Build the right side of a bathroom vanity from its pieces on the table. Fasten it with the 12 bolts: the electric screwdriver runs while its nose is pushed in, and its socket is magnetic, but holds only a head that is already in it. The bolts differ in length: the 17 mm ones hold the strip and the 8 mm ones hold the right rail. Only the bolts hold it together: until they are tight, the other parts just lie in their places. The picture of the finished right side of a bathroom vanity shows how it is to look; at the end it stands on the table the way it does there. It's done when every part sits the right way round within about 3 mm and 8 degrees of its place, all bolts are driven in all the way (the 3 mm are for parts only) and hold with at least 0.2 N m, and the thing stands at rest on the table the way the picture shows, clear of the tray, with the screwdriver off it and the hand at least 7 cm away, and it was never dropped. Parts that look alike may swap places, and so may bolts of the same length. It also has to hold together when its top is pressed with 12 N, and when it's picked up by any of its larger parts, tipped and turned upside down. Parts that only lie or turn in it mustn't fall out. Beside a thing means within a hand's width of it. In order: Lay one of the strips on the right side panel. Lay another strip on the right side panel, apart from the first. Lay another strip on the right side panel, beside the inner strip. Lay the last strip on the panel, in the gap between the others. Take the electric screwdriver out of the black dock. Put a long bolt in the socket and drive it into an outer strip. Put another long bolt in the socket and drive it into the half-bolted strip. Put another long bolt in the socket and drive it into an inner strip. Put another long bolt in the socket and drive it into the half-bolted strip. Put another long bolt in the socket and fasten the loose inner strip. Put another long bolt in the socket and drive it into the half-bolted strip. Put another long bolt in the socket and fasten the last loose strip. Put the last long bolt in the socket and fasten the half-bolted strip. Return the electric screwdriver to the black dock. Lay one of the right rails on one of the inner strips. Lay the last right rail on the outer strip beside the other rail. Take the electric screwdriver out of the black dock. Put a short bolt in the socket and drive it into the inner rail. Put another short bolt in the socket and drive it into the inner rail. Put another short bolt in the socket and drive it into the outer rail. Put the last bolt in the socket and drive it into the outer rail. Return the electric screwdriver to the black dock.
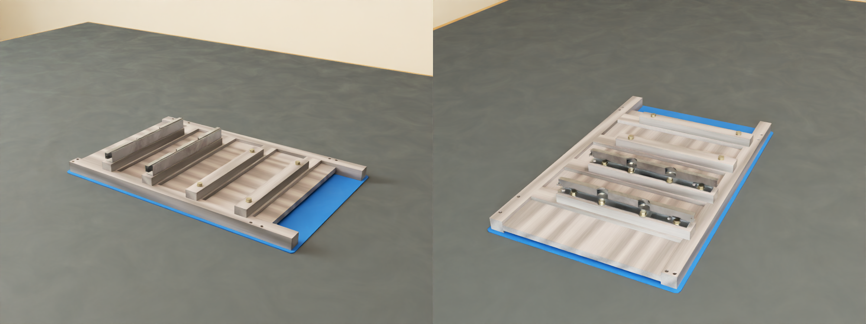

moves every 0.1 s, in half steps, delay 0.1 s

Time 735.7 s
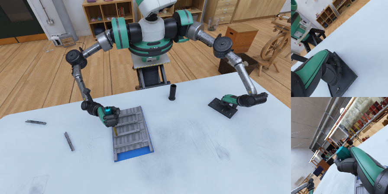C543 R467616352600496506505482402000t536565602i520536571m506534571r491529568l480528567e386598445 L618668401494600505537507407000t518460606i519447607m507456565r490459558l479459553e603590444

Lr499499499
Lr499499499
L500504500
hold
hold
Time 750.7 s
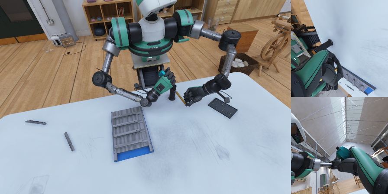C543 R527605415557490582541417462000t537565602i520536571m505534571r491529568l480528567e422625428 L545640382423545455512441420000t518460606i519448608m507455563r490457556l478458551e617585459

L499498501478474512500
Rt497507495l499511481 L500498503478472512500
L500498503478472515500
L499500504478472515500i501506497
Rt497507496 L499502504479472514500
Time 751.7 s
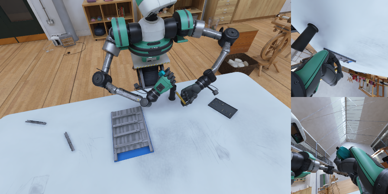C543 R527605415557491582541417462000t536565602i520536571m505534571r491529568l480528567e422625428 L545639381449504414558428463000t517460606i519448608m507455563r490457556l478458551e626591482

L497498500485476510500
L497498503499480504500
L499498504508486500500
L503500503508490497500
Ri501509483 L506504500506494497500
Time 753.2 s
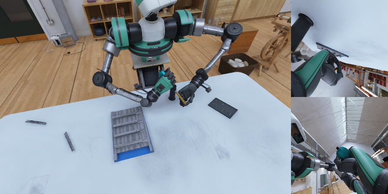C543 R527605415556490582541417462000t536565601i519536571m505534571r491529568l479528567e423626428 L546639381472495404569429483000t517460606i519448608m507455563r490457556l478458551e626582478

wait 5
Rt498507496
Rm501511484l499511480
hold
hold
hold
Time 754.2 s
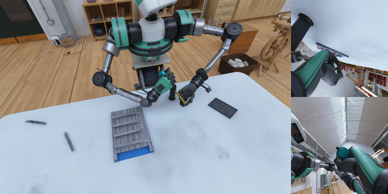C543 R527605415556490582541417462000t536565602i520536571m506534571r491529568l480528567e423626428 L546639381472495404569429483000t517460606i519448608m507455563r490457556l478458551e626582478

hold
Rm500511485
hold
Rl499511481
hold
Rm499511484
hold
hold
hold
Lt502494496
Rl498511481
hold
hold
hold
Rl499511481
hold
Rm500511485
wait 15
L500500500t502494497i501505497
Ri502509483 Lt501497499i501502499
Lt500501500i500499500
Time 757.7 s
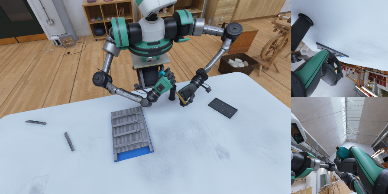C543 R527605415556490582541417462000t536565602i520536571m505534571r491529568l480528567e423626428 L546639381472495404569429483000t517460606i519448608m507455563r490457556l478458551e626582478

hold
Lt500502500i500498500
Lt500503500i499497500
Lt500504500i499496500
Lt500502500i499495500m500501503r500501502l500501502
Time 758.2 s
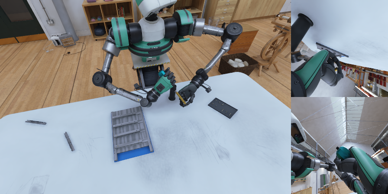C543 R527605415556490582541417462000t536565602i520536571m505534571r491529568l480528567e423625428 L547639381472495404569429483000t517462606i519446608m507455563r490457556l478458551e626583478

Rm501511484 Lt500501500m500500506r500503504l500501503
Lm500500506r500502506l501502506
Lt500501500m499500506r500500504l500501504
Rt498508496 Lt500503500i500497500m499501505r500500503l500500502
Rm500511485 Lr500500502l500500502
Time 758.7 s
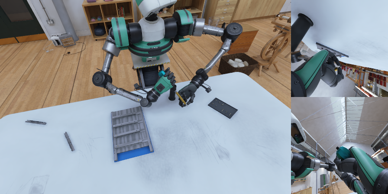C543 R527605415556490582541417462000t536565602i520536571m506534571r491529568l480528567e423625428 L546639381472495404569429483001t517465606i518441608m507456570r490459562l478460556e626583478

Lm500500502r500500502
Lm500500502r500500502
L503500506r500500502l500500501
Rm499511485 L506504511m500500501
R496492504 L512508517r500500501
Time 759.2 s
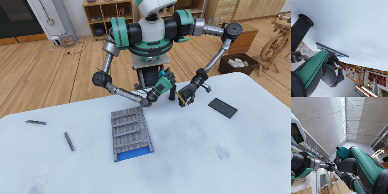C543 R527605415556490582541417462000t537565603i520536571m506534571r491529568l480528567e423625428 L547639381472495404569429483005t517467606i518438608m506457574r490459565l478460558e626583478

R489486506 L516512521l501501501
R483482506t497508494 L522512523
R483482503500502500500 L524514525i500501500
R483488492504506504500 L526512522504500498500
R481494479507508507500 L528508517511500497500t500499500
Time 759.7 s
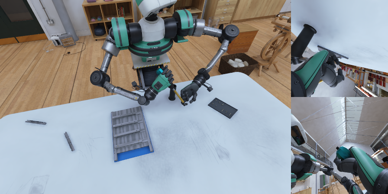C543 R524602416557490581541417461000t536566601i520536571m505534571r491529568l480528567e419624429 L552643387472496404569429483005t517467606i518438608m506457574r490460566l479461559e628588488

R478496468512510508500 L530502512521500495500e507446495
R476496464512512508500 L534500510527500495500
R475496463512514511500l498511482 L543500510531500493500i500501499
R476496461512516511500t497507496 L547502514534502490500t500498499i500504498m500500499r500500499
R474496460515516511500 L549504515536502490500t501495498i501506497m500500497r500500497l500500498
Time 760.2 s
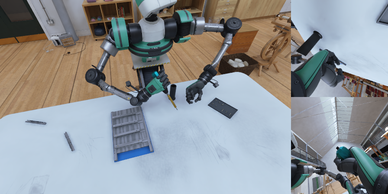C543 R518601407567486573542426447000t536566601i520536571m505534571r491529568l480528567e412622431 L561645390471517406565431468003t517466606i518439608m506457574r490460566l479461559e629579490

R474496457515516511500 L549504512536500490500t501492496i501508496e502488507
R474496457513516512500 L550504511536500490500m500500497r500500497l501500497
R473496456513516512500 L548504510536500490500t501495497i501505498m500500497r500500497l501499497
R472494457513516512500 L548500507536500490500t500499500i500502500m500500497
R474498457515518511500l499511481 L547502508536500490500i500501501m500500497r500500497l500500498
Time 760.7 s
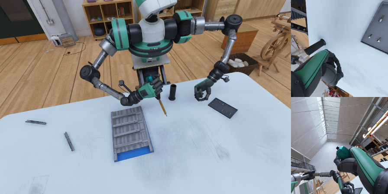C543 R512601395578484560540439432000t536566602i520536571m505534571r491529568l479528567e404618434 L574647394473548416559440446000t518459603i519447604m506457569r490460561l479460556e630575492

R474498457515518511500t498506496m500511484 L548502510538500492500t499504504i499496504m500500502r500500502l500500502
R474498457515516511500r498511484 L547502508538502492500t499504503i499496503m500500503
R473498459515516514500 L547502508536502490500l500500502
R473498459515516514500 L546504510536502490500m500500502r500500502l500500502
R473496459513516512500 L546506510536502490500m500500502r500500502
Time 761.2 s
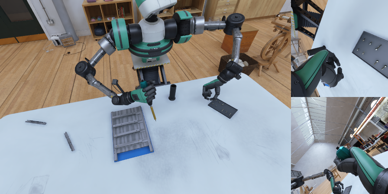C543 R505601383588485546534453419000t536566601i520536571m505534571r491529568l480528567e397613437 L586649397477574437554455428000t517463606i519443608m506457571r490460563l479460557e628571485

R474494457515516511500r499511484 L544506508536500490500m500500502r500500502l500500502
R474494457515518511500 L544506508536500490500m500500502r500500502e486502454
R474496457515518514500 L544504508536500490500m500499502
R474496460515516514500 L546506510536502490500
R474494460515516514500 L547508508536502490500
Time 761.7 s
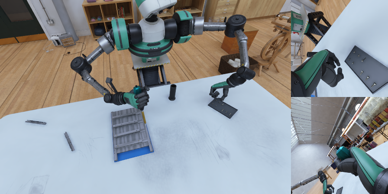C543 R499600371595488530525468409000t536566601i520536571m505534571r491529568l480528567e392607439 L599651401484592464550477417000t517464606i518443608m506457574r490460566l479460559e625570473

R474496460515516511500 L546508507536502490500
R476500461512516511500l498511481 L544508508535500489500
R480510468510512510500 L543510507534500490500l500501501
R488524481507508507500m500511485 L539516508531502490500
R494534492 L530524506524502492500
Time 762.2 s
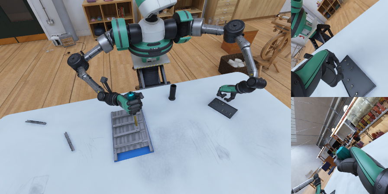C543 R493602361598493517516481403000t536566601i520536571m505534571r491529568l479528567e389601440 L611654404491599495548500413000t517464606i518443608m506456574r490460566l479461560e618573459

R499532499 L519532504513500495500
R500520503500500503500 L507532501
R502508504 L501518501
Rl499511481
hold
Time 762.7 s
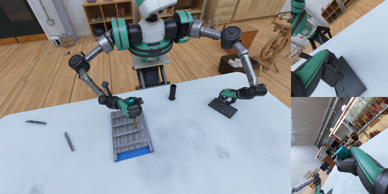C543 R493608360598494516515482403000t536566601i520536571m506534571r491529568l479528567e390603440 L614660405494600504548506413000t517464606i518443608m506456574r490460566l479461560e613578452

hold
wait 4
Rt497506497
hold
hold
hold
